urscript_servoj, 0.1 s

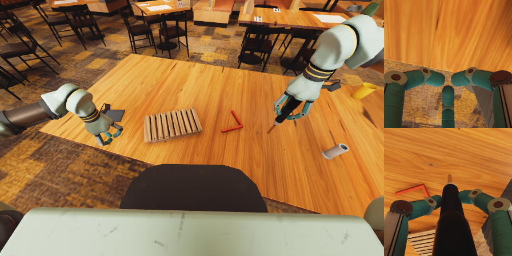R joints 103 62 -93 110 -121 118 38, 442 -340 242, 0 0 -100, -87 50 0, 21, tips 0 -17 146, 24 11 146, -11 7 145. L joints 73 71 -83 115 -130 101 -49, 404 380 90, 0 0 -100, 47 -88 0, 11, tips 0 14 132, 12 -7 132, -12 -7 132. Torso joints 338. Base. Camera 99 2 603, 59 1 -81, 2 -100 0
servoj([1.8012, 1.0887, -1.6176, 1.9245, -2.1126, 2.0663, 0.6682]) # right
rq_move(217) # right
set_thumb([0.000, -0.017, 0.146]) # right
set_index([0.024, 0.011, 0.146]) # right
set_middle([-0.011, 0.007, 0.145]) # right
servoj([1.2711, 1.2400, -1.4500, 2.0132, -2.2753, 1.7612, -0.8506]) # left
rq_move(235) # left
set_thumb([0.000, 0.014, 0.132]) # left
set_index([0.012, -0.007, 0.132]) # left
set_middle([-0.012, -0.007, 0.132]) # left
set_torso([0.338])
set_base([0.000, 0.000, 0.0000])

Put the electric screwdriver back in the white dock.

servoj([1.8480, 1.2039, -1.6652, 1.8763, -2.1430, 2.0986, 0.4855]) # right
rq_move(244) # right
set_thumb([0.000, 0.002, 0.136]) # right
set_index([-0.004, -0.005, 0.129]) # right
set_middle([0.012, -0.003, 0.129]) # right
set_thumb([0.000, 0.013, 0.132]) # left
set_index([0.011, -0.007, 0.132]) # left
set_middle([-0.011, -0.006, 0.133]) # left
set_base([0.000, 0.000, -0.0003])
